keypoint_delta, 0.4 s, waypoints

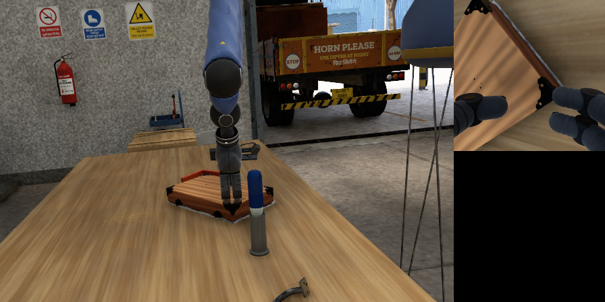R -16 370 1084, -1 91 40, 0 40 -91, 45, tips 0 -34 159, 15 33 161, -15 33 160. Base. Camera 1222, -2 23 97, 100 8 0

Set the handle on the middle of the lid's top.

R499498499501502497501498506t500500500i500500500m500500500 B500500500
